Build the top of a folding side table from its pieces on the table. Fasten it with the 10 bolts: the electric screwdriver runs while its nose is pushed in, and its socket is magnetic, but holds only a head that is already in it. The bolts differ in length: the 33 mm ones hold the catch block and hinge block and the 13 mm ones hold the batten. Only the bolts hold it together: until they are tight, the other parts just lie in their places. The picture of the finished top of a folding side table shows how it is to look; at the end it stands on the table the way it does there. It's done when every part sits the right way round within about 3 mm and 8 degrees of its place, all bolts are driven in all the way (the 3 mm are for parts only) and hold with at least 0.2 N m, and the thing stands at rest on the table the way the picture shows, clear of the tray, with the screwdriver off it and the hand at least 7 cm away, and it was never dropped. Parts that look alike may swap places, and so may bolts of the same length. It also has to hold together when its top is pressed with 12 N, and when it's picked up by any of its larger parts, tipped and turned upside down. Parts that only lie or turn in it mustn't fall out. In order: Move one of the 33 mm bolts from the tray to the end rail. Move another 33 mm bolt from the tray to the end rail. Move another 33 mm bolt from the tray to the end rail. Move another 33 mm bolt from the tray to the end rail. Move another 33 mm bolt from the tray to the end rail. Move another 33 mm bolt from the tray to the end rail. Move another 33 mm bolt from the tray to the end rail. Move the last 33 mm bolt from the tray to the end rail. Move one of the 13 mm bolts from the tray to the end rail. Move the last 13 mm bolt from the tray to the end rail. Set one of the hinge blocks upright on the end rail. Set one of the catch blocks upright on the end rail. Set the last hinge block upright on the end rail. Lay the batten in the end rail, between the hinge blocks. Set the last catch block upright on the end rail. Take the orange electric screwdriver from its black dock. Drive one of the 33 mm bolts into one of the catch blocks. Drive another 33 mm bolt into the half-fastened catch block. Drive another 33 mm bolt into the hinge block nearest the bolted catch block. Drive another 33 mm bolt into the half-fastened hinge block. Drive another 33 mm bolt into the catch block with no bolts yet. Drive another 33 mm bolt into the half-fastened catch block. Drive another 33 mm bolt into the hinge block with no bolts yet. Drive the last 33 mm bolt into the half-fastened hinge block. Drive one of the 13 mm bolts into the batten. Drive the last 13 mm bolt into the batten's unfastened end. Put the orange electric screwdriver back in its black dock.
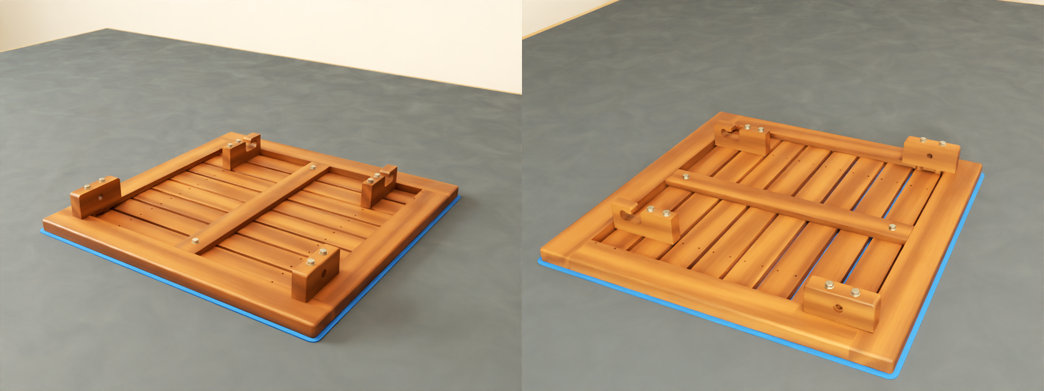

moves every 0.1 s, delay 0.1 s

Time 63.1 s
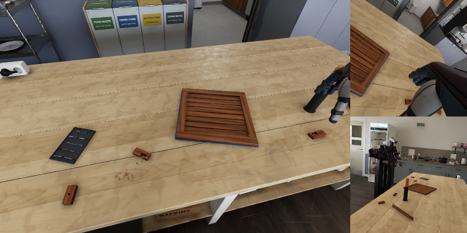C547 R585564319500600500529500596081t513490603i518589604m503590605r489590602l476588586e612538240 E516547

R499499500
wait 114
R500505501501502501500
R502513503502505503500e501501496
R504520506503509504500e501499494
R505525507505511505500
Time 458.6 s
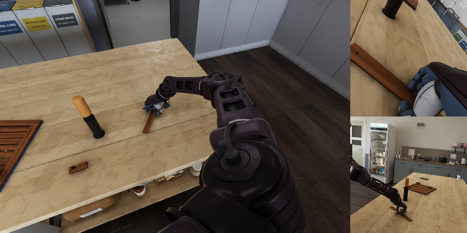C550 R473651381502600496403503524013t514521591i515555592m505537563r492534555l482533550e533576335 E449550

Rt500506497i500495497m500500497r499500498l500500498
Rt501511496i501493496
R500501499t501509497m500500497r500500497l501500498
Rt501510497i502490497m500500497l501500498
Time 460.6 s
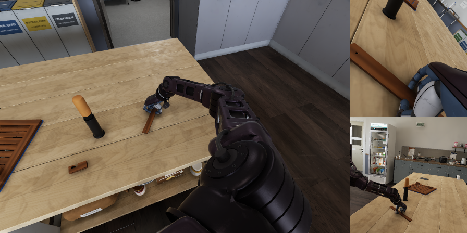C550 R473651381502600496403503524011t515522591i515555591m505538553r491536547l482535542e534584331 E449550

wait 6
R501500499
R501497499
R501495499
R500493499i501490495
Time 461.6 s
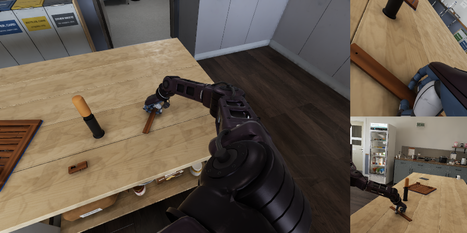C550 R474650381503600496403504524011t515522591i515555592m505538553r491536547l482535542e535584331 E449550

R499490499
R500487499
R500480499
R500473500
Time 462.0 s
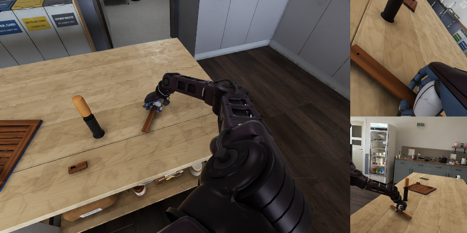C550 R474646381503600496403504524011t515522591i515555592m505538553r491536547l482535542e537582332 E449550

R500468500
R499466499
R499470498
R500477499
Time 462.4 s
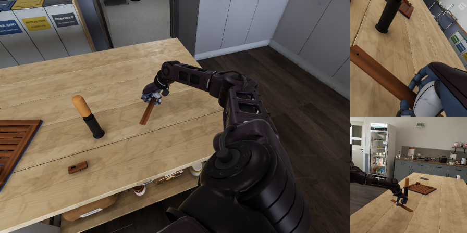C550 R473633381503600497403504524011t515522591i515555592m505538553r491536547l482535542e540576333 E449550

R500487499
R500494499
hold
hold
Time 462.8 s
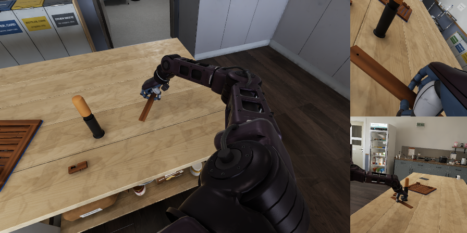C550 R474628381503600496403504524011t515522591i515555592m505538553r491536547l482535542e542573333 E449550

hold
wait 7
B499507493
B496520479
B494535462
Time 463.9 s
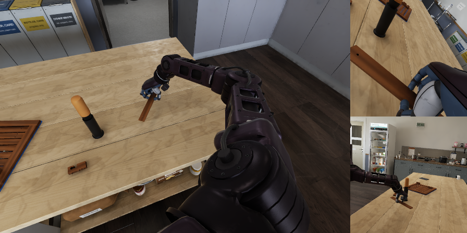C551 R473629380503600496403504524011t515522591i515555592m505538553r491536547l482535542e541573333 E449550

B492546450
B491553444
B491554443
B493548449
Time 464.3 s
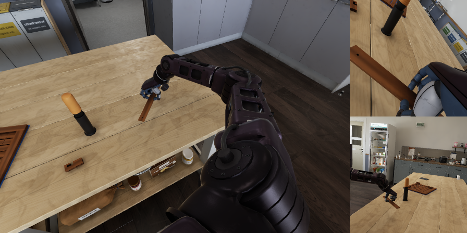C550 R473628381503600496403504524011t515522591i515555592m505538553r491536547l482535542e541573337 E449550

B494536461
B496520478
hold
hold
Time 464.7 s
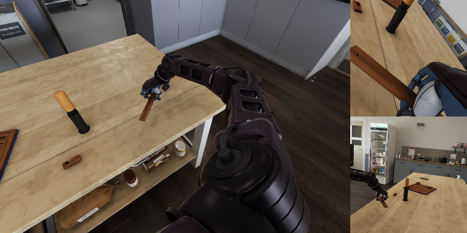C550 R474628382503600497403503524011t515522591i515555592m505538553r491536547l482535542e542573335 E449550

hold
hold
hold
hold
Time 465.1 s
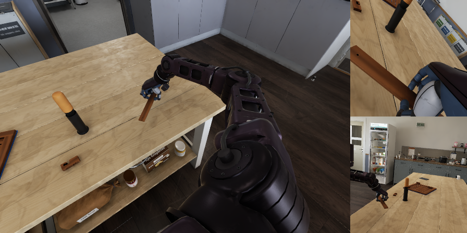C550 R473628381503600496403504524011t515522591i515555592m505538553r491536547l482535542e542573333 E449550

hold
hold
hold
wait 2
R499496499500502500500
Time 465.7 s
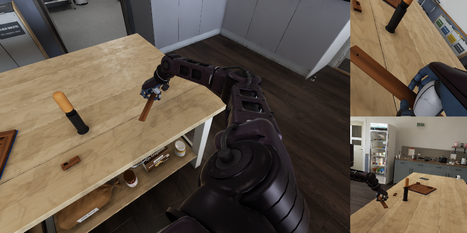C550 R474628381503600496403504524011t515522591i515555592m505538553r491536547l482535542e542573333 E449550

R499490500500505500500
R498489501500509501500
R496494502500513501500
R495498502499516501500
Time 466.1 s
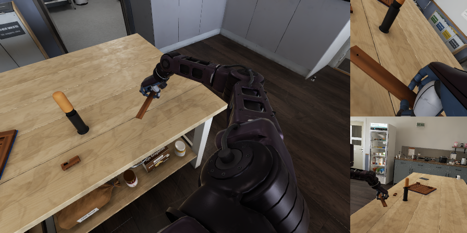C550 R473625382502600496406503533011t515522591i515555592m505538553r491536547l482535542e543572334 E449550

R494499502499518501500
R495500503499519501500
R494500503500519501500
R494500502500519501500
